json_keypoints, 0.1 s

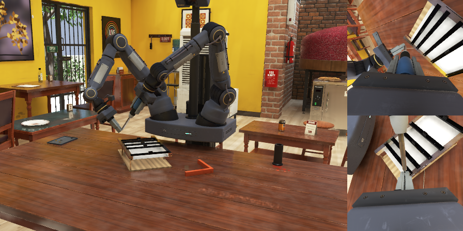R 389 -225 123, -21 61 -76, 97 19 -12, 1. L 388 -131 237, 1 -58 -82, 32 78 -54, 34. Base. Camera 1742 725 535, -88 -42 -20, -44 90 2
{"right": {"points": [414.9, -298.2, 214.6, 379.0, -226.8, 124.4, 399.8, -222.8, 121.8]}, "left": {"points": [386.5, -62.1, 335.5, 396.1, -110.1, 222.6, 379.1, -152.1, 252.0]}, "base": [0.0, 0.0, 0.000]}

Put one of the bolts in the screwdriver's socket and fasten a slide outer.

{"right": {"points": [416.0, -296.8, 215.0, 380.6, -224.5, 125.4, 400.1, -220.7, 123.0]}, "left": {"points": [387.5, -63.0, 333.8, 398.1, -116.1, 224.5, 377.2, -147.7, 246.6]}, "base": [0.1, 0.1, 0.000]}
